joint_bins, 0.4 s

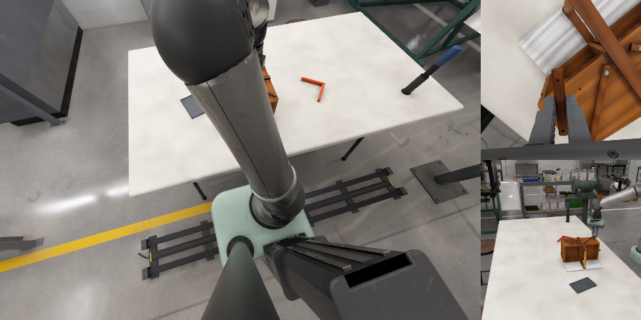R joints -52 26 -73 110 28 65 97, 477 -43 217, 0 0 -100, 79 -62 0, 11. Torso joints 435. Base. Camera -11 133 663, 39 -11 -91, -28 -96 0

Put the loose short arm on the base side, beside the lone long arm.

152 138 131 131 140 123 134 24 128 128 128 128
